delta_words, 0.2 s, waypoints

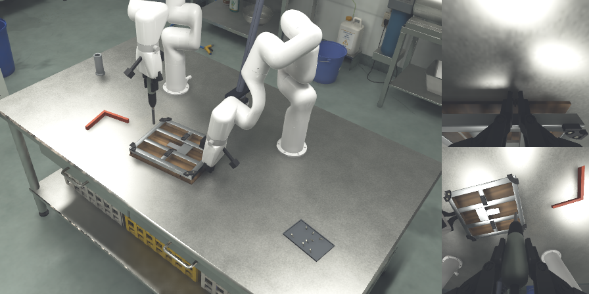R -230 945 1437, 0 100 0, -72 0 69, 31. L 1 1199 1260, -14 99 8, -52 0 -86, 8. Camera 1989, 2 66 75, 100 -3 0

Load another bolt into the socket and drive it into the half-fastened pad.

R up 1 close 31 L right 0 tipaway 0 open 1
